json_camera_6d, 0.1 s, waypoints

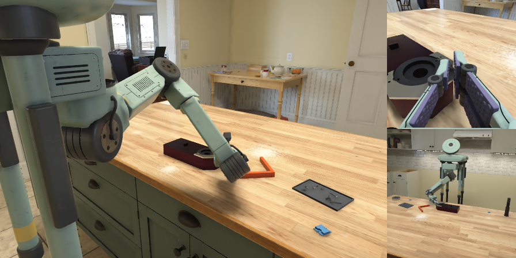R 106 79 1003, -5 -13 99, 100 -2 4, 6. Base. Camera 1222, -1 -95 -32
{"arm": {"position": [0.106, 0.079, 1.003], "rotation": [-0.019, -0.992, -0.127, 0.999, -0.025, 0.043], "gripper": 0.006}, "base": [0.000, 0.000, 0.000]}

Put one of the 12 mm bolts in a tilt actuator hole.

{"arm": {"position": [0.101, 0.056, 0.995], "rotation": [-0.013, -1.000, -0.015, 1.000, -0.013, 0.018], "gripper": 0.000}, "base": [0.000, 0.000, 0.000]}
